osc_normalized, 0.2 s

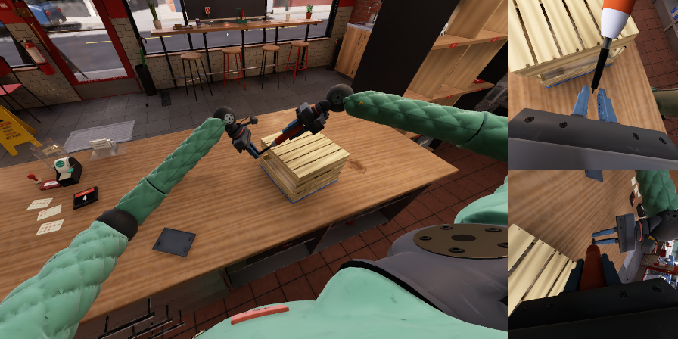R 644 -378 1098, 29 64 -71, 30 64 71, 30. L 699 -262 986, -25 -52 -82, -90 43 0, 17. Base. Head -21 46. Camera 138 -37 1522, 64 -25 -73, -36 -93 0

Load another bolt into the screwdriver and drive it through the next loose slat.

[0.000, 0.000, 0.000, 0.000, 0.000, 0.000, 0.61, 0.001, 0.000, -0.004, 0.000, 0.000, 0.000, 0.70, 0.000, 0.000, 0.000, 0.000, 0.000]
